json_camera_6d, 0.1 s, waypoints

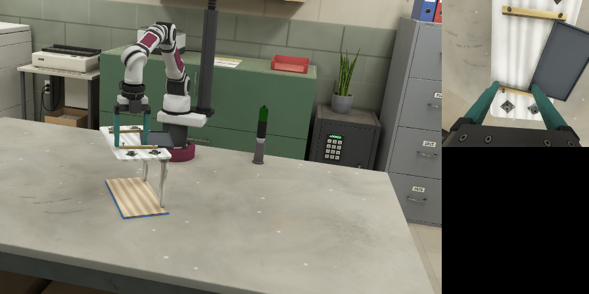R -263 -15 1419, -9 94 32, 91 -5 41, 72. Camera 669, 9 -94 -32
{"arm": {"position": [-0.263, -0.015, 1.419], "rotation": [-0.403, -0.332, 0.853, 0.910, -0.049, 0.411], "gripper": 0.072}}

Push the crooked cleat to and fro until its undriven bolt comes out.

{"arm": {"position": [-0.262, -0.015, 1.419], "rotation": [-0.409, -0.329, 0.851, 0.908, -0.053, 0.416], "gripper": 0.060}}
